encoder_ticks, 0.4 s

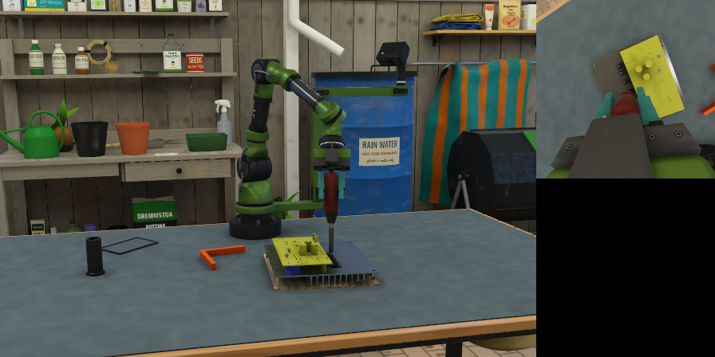R joints -25 9 1 109 -37 55 42, 406 131 198, 37 -12 -92, -30 -95 0, 40. Camera 1863 -316 510, -97 19 -17, 19 98 -1
1760,2146,2057,3291,1631,2677,2525,40

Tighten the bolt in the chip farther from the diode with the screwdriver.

1760,2150,2056,3295,1632,2667,2531,0
